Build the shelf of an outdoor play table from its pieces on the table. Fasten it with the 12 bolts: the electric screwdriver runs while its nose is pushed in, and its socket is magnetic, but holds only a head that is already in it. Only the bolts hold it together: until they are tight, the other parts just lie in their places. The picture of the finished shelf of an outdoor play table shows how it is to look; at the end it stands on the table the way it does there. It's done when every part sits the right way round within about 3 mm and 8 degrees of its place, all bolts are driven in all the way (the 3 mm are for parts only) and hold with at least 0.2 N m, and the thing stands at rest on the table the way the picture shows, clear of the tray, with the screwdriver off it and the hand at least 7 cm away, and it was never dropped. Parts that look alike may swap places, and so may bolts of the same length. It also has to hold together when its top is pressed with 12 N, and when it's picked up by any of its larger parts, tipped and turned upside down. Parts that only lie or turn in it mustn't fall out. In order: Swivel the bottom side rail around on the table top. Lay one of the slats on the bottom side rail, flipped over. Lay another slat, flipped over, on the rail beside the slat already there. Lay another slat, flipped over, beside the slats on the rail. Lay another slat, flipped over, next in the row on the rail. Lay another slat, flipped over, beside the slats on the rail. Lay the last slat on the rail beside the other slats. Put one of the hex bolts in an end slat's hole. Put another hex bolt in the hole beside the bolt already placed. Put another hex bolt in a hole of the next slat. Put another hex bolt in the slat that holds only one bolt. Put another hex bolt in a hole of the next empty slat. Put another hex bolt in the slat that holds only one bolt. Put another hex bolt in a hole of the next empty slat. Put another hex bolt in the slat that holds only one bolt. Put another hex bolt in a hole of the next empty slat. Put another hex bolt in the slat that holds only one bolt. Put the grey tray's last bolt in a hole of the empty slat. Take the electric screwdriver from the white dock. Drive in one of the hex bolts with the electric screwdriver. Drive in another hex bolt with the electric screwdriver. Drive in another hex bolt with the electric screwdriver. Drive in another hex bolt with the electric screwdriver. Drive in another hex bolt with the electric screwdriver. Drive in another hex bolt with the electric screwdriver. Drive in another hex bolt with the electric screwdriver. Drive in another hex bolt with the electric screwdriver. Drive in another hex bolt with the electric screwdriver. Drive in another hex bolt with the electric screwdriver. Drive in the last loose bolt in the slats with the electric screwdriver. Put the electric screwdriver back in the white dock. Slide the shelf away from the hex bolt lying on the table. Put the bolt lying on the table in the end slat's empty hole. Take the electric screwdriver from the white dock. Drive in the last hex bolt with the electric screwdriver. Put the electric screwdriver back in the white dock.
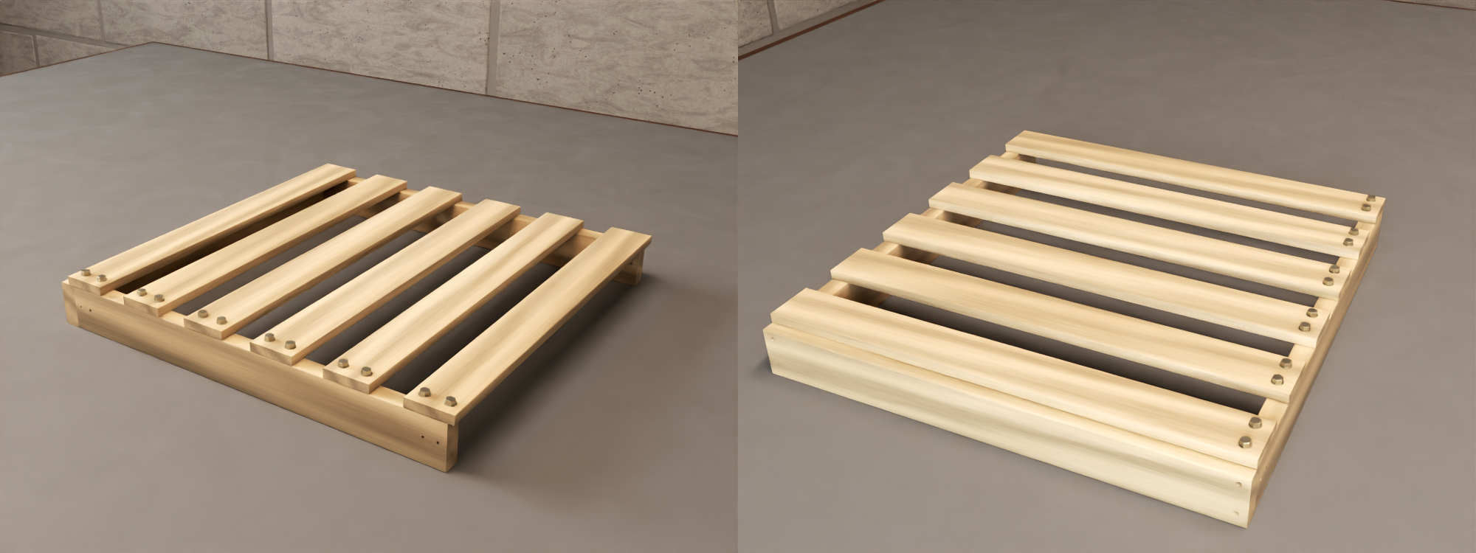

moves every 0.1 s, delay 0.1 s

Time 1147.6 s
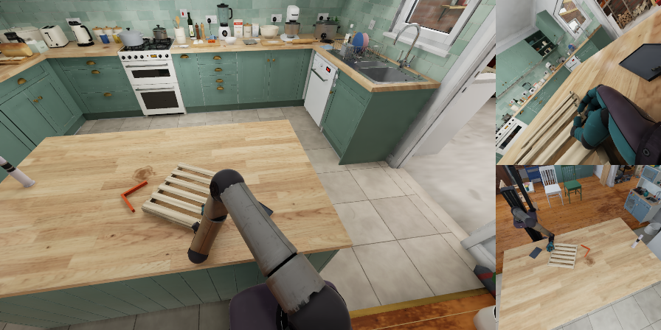C546 R455692377456512589589497545002t518535607i518559607m507543574r490541566l479539560e486610334

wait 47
R501499499499500500500
R503498498498500499500
R506497497495499498500
R512496495490497495500
R518495493483495492500
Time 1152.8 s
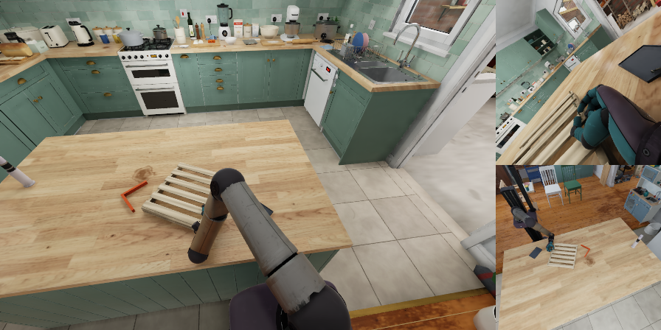C546 R456692376455516588589498546002t518535607i518559607m507543574r490541566l479539560e488607335

R525495490477493488500
R530495489473492485500
R532496487472491483500
R533497487472491482500
R534498486472490481500
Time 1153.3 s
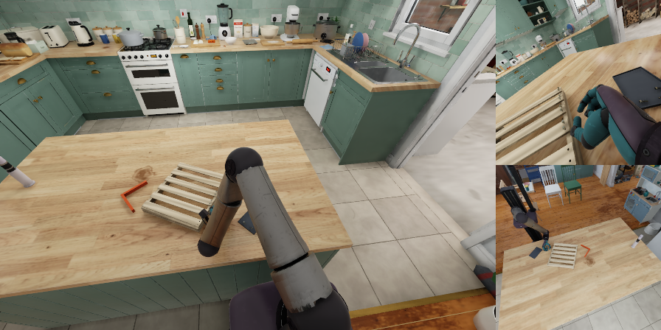C546 R468692371454555569583499556002t518535607i518559607m507543574r490541566l479539560e503585335

R536499485472490480500
R537500484473489479500
R538502484474489479500
R541503484476488478500
R544505483477487478500
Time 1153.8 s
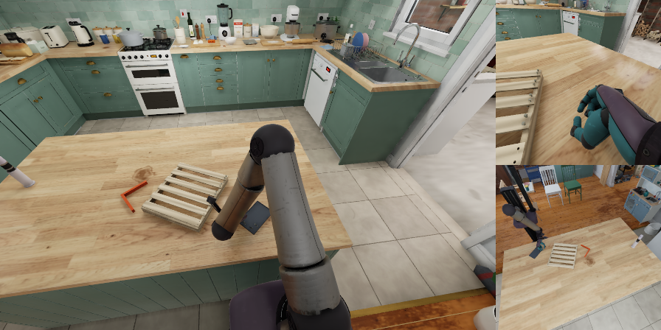C546 R482693364467587537574500568002t518535607i518559607m507543574r490541566l479539560e515569330

R546506481480486479500
R544507481483487481500
R541507482487488484500
R535506484491490488500
R528506487494492492500
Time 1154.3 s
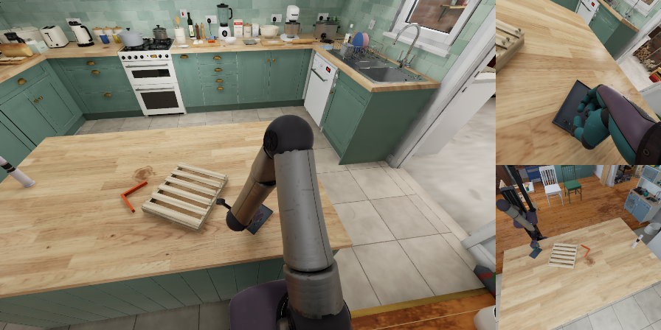C546 R504697354493600503558501582002t518535607i518559607m507543574r490541566l479539560e522562326

R520506490497494496500
R513505493498496498500
R508503496
hold
hold
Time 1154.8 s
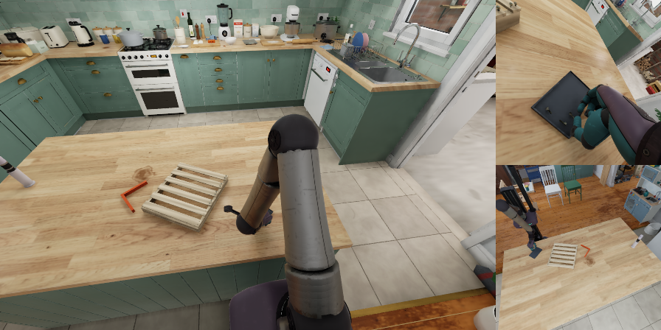C546 R511699351499600498552502586002t518535607i518559607m507543574r490541566l479539560e523562326

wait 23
R500501500
R499503500
R498506501500501500500
R498507501
R498508502
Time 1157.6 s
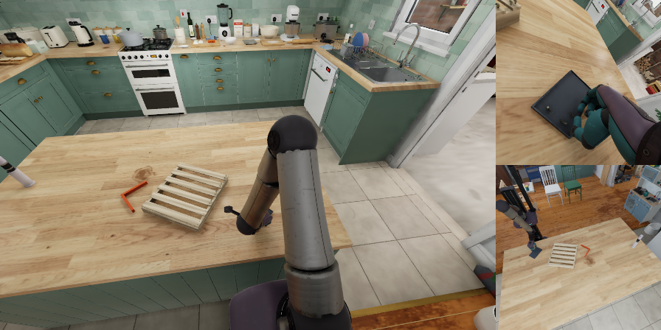C546 R510700351499600498552502585002t518535607i518559607m507543574r490541566l479539560e523563327

R499508501501501500500
R500506501
R501505499
R501503500
hold
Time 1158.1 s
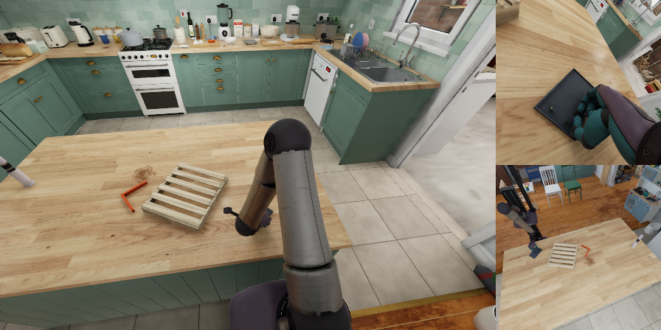C546 R510704352499600499553502585002t518535607i518559607m507543574r490541566l479539560e521567330

hold
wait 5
Rt500505500i500496501
hold
Ri501495501
Ri501495500
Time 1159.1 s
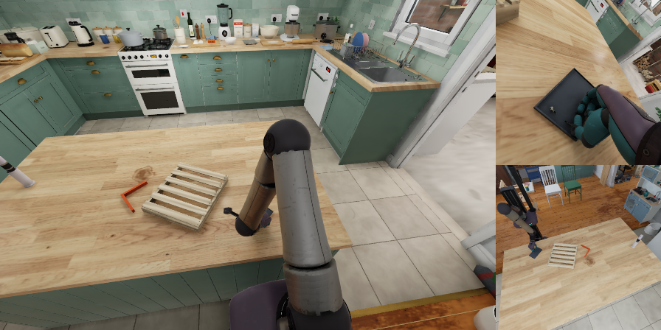C546 R510704352499600499553501585000t518538607i518556608m507543574r490541566l479539560e521567330

Rt500503500
Rt500504500
Rt500501498i500498498l500500499
Rt500501498i500497498m500500497r500500497l500500498
Rl501500497
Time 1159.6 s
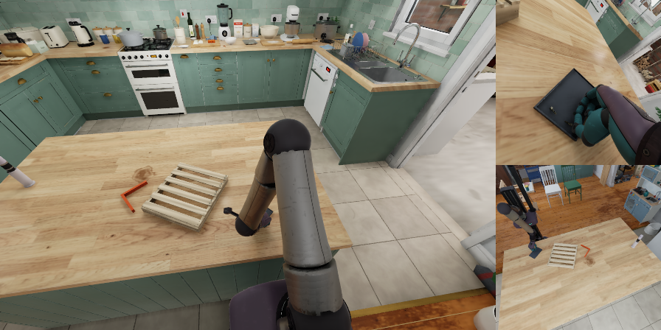C546 R510704352499600499553502585000t517539607i519553608m507544574r490541566l479539559e521567330

Rm500500497
Rm500500497r500500497l500501498
Rm500500497l500501498
Rr500501498
Rr500501498l500501499
R501499499m500500499
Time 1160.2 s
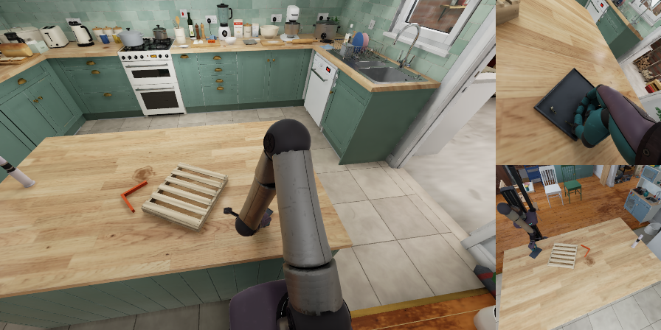C546 R510704352499600499553502585000t517539606i519552608m507544568r490541561l479540555e521567330

R501497499l500500499
R501495499
R500492499
R500490499
R500491499
